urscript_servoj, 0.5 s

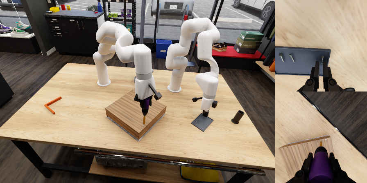R joints 56 36 -30 63 20 74 -14, 591 84 288, 14 12 -98, 68 -73 0, 36. L joints -19 1 -13 157 -15 14 -144, 378 521 42, 10 14 -98, -80 61 0, 8. Camera 1147 87 807, -78 -7 -63, -11 99 3
servoj([0.9725, 0.6319, -0.5208, 1.1060, 0.3405, 1.2980, -0.2513]) # right
rq_move(152) # right
servoj([-0.3290, 0.0111, -0.2242, 2.7372, -0.2691, 0.2365, -2.5153]) # left
rq_move(232) # left

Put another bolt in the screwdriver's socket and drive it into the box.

servoj([0.9547, 0.6362, -0.5145, 1.0509, 0.3389, 1.3468, -0.2452]) # right
rq_move(255) # right
rq_move(229) # left
